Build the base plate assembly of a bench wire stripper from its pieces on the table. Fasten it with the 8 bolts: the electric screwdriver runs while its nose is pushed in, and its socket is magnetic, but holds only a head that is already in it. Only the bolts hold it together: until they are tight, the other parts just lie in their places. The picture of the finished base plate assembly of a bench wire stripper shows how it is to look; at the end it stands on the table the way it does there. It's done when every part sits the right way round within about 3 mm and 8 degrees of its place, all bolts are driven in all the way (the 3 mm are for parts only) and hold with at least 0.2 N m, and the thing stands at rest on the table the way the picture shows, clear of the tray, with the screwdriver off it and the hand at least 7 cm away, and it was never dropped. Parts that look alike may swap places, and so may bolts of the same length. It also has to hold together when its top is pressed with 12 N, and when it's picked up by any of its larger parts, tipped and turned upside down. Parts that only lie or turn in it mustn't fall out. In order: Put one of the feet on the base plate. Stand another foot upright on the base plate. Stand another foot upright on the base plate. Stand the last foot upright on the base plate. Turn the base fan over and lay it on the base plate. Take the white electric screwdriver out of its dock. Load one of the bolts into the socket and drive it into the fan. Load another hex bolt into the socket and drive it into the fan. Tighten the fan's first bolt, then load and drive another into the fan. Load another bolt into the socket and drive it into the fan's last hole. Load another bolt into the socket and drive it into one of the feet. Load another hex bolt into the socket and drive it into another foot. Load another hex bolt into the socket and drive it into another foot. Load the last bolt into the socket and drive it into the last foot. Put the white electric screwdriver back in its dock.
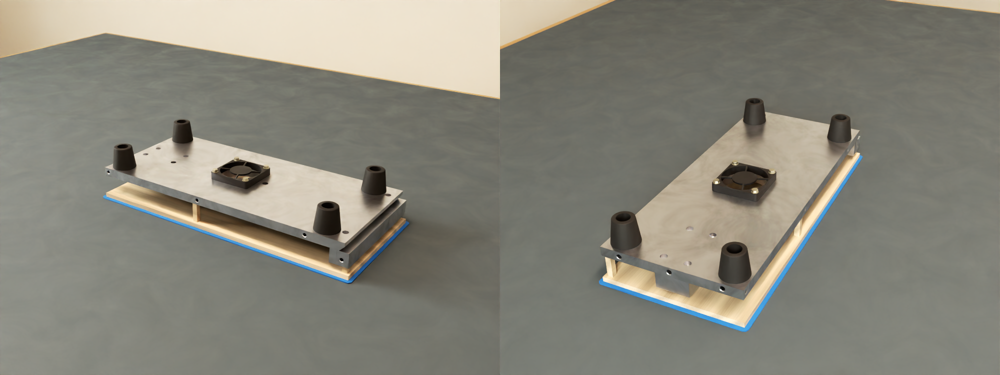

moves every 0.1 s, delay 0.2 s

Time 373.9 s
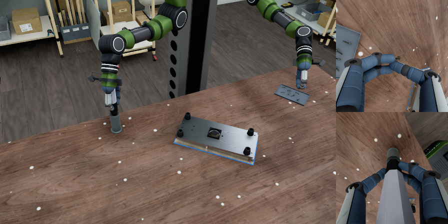C542 R448693469500600499514501599020t500483645i512520646m488519646e505640554 L646697505501582443468446422000t500504628i512497630m488496630e614642626

L481472469467515496500
L482472468467515496500
L482472468467515496500
L483473470469514497500
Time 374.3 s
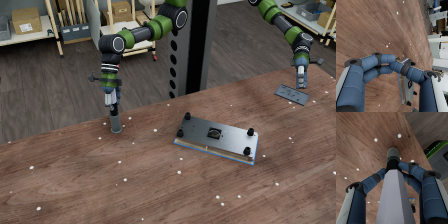C542 R448693469500600499514501599020t500483645i512520646m488519646e505640554 L639688494492556418453425454000t500503628i512497630m488496630e617641620

L486477475474512497500
R501497502 L490483482481509498500
R501484503 L494490491
R502470503 L497495497
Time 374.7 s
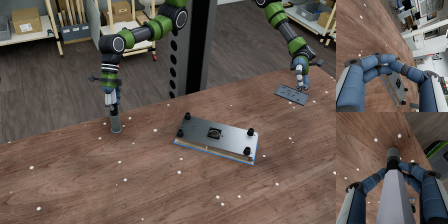C542 R448693469500600500514500599020t500483645i512520646m488519646e505640554 L633679484479527406445417489000t500503628i512497630m488496630e623636605

R501456503 Lt500498499
R501448503 Li500502499
R499446502 Lt500499500
R502447501
